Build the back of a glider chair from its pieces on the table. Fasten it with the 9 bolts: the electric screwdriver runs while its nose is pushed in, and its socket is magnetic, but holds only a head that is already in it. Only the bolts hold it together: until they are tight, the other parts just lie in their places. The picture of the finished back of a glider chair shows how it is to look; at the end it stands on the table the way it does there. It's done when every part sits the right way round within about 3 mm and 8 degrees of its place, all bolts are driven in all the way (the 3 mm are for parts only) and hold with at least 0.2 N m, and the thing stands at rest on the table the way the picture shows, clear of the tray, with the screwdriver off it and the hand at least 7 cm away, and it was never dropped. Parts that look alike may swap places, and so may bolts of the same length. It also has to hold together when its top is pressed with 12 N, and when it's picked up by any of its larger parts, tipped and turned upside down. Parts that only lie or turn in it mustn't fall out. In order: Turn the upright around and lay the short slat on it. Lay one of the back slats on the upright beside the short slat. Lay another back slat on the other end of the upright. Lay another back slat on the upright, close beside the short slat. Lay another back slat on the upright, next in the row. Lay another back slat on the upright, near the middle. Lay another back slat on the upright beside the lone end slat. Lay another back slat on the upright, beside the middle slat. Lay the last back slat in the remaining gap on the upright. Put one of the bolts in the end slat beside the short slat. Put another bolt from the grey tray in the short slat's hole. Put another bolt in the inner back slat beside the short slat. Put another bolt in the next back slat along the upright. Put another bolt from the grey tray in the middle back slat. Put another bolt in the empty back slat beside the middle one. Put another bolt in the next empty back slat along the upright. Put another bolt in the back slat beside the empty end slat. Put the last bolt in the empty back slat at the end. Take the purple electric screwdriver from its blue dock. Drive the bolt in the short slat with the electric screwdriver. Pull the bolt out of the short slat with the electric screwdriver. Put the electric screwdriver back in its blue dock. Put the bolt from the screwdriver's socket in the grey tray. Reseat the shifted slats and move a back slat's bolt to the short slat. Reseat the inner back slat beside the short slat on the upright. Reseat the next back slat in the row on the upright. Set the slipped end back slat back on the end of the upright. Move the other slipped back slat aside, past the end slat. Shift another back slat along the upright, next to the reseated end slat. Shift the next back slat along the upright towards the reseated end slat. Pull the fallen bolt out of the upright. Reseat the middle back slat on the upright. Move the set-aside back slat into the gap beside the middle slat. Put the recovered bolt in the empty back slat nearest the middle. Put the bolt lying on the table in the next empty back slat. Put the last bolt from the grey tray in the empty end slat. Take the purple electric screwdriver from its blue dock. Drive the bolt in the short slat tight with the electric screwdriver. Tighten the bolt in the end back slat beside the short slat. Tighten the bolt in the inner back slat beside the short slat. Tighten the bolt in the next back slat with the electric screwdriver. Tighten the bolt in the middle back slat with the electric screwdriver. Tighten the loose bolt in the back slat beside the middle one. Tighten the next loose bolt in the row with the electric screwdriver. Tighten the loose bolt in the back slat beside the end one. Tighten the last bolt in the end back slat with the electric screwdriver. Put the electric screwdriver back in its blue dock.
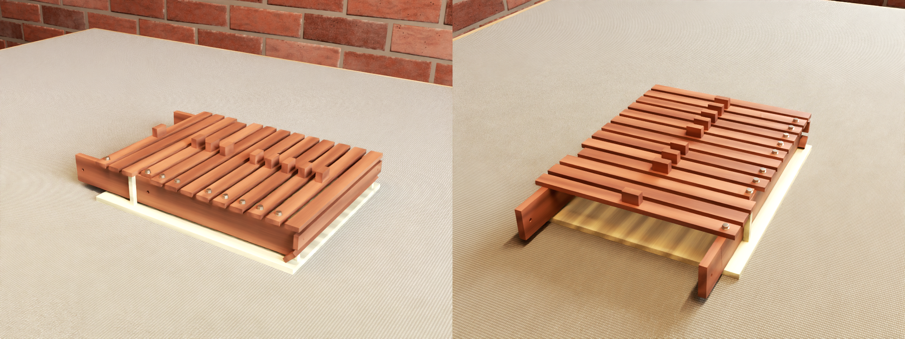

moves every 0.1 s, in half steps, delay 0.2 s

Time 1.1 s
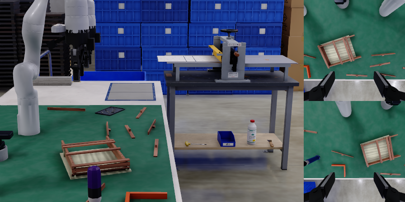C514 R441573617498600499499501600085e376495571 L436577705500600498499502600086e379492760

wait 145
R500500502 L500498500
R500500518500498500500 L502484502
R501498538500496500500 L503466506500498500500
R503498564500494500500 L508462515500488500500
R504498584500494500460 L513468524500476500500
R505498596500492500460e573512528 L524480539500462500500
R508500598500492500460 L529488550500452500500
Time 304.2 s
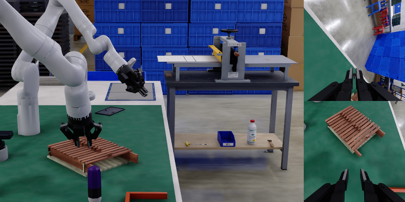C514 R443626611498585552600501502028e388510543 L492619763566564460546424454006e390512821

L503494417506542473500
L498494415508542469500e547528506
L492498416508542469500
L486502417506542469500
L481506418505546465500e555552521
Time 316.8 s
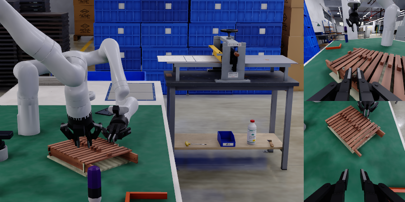C514 R443626611498585552600501502028e388510543 L460650695487517402401504514011e447578818

L509478594536490525503
L508480598538488529503
L506484602540486529503
L506484604540484529497
L507484608538482527500
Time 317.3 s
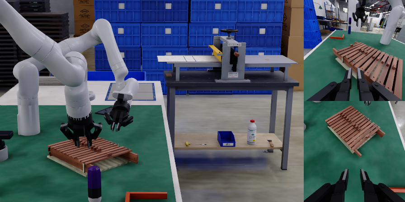C514 R443626611498585552600501502028e388510542 L461644712489533406401489508011e437551818

L507488610536480525500e458420459
L505492610534478524500
L503496611533478522500
L500500613533478520500
L499502611531476518500
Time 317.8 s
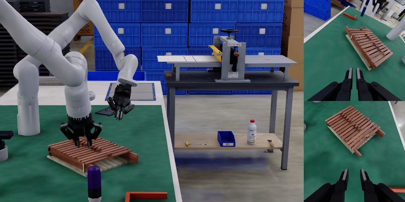C514 R443626611498585552600501502028e388510543 L463640741493561421408466483008e424526809

L499504609529474518500
L495506610529474518500
L493508610529474516500
L493508610528472514500e491484479
L491512610528470514500
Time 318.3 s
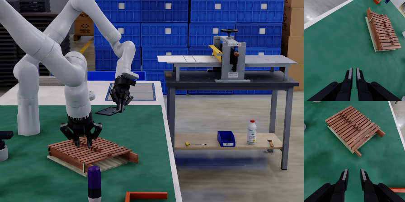C514 R443626611498585552600501502028e388510543 L463640774497581441424460449008e417518804

L489514611528470512500
L485518611528470512500
L483518609526470511500
L481520608525468509500
L479522610525466509500
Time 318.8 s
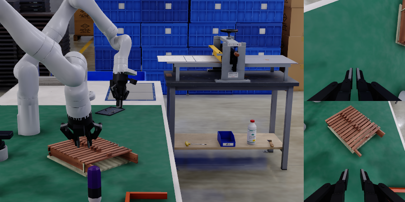C514 R443626611498585552600501502028e388510543 L460643803500593462447468422008e415515801

L474522607525466509500
L470520605525466507500
L465520600525466505500
L463520596523466503500
L465520586521470503500
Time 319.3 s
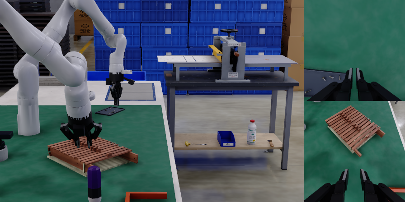C514 R443626611498585552600501502028e388510543 L454647829501598481473482405008e416516803

L469520571518476501500e514510500
L480522547512482500500
L487522526508490501500
L495518511504496501500
L500512502
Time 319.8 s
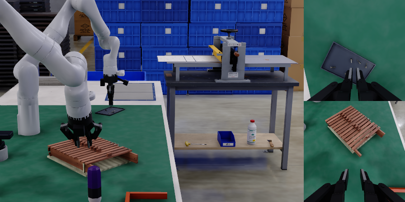C514 R443626611498585552600501502028e388510543 L445653852501600500502500400008e418519805

hold
hold
L500500500
hold
hold
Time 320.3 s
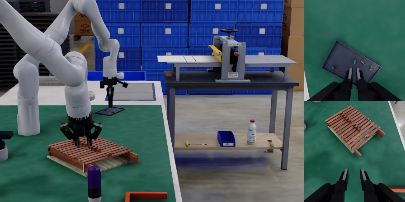C514 R443626611498585552600501502028e388510543 L445656854500600502504502400008e420520805

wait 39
L500502500
L502508500
L504518497500498500500
L506522499
L504520499
L504516499
L500514500
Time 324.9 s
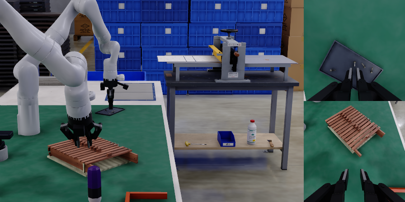C514 R443626611498585552600501502028e388510543 L445659854500600502504502400008e421522806

L500508500
L500504500
hold
hold
L500500500500500500495
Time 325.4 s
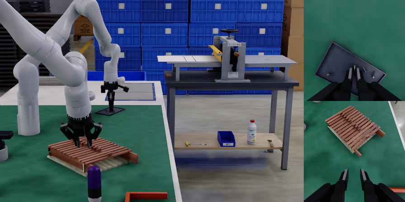C514 R443626611498585552600501502028e388510543 L446662854500600502504502400008e422524808

hold
hold
L500502500500500500490
hold
hold
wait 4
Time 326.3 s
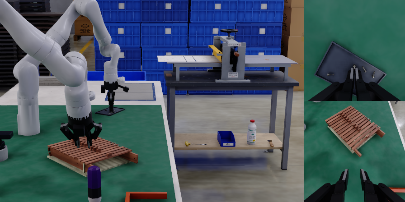C514 R443626611498585552600501502028e388510543 L446662854500600502504502400002e422524808

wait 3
L500500500
L500492500
L498482500
L497482505
L489498508
L489510508
L496512503
L500510500
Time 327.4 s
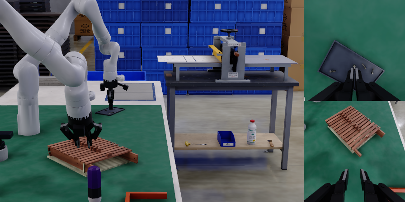C514 R443626611498585552600501502028e388510543 L445660854500600502504502400002e421522807

L500506500500500500514
L500502500500500500505
hold
hold
hold
